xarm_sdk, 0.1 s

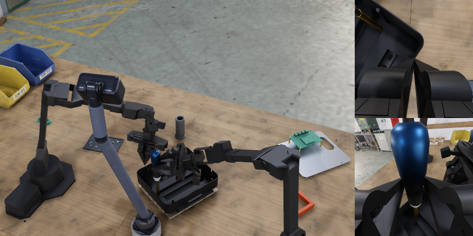R 152 33 174, -32 89 -33, 94 34 -1, 29. L 221 116 100, -25 1 -97, -2 100 1, 0. Camera -810 -521 1282, 70 34 -63, 42 -91 -2
right.set_servo_cartesian([151.6, 32.8, 174.5, -178.3, -70.7, 108.3])
right.set_gripper_position(378)
left.set_servo_cartesian([221.2, 115.7, 99.7, 179.3, -14.2, -178.5])
left.set_gripper_position(0)

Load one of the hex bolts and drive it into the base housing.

right.set_servo_cartesian([150.6, 32.8, 173.9, -178.3, -70.7, 108.3])
right.set_gripper_position(320)
left.set_servo_cartesian([221.1, 115.7, 99.5, 179.2, -14.3, -178.5])
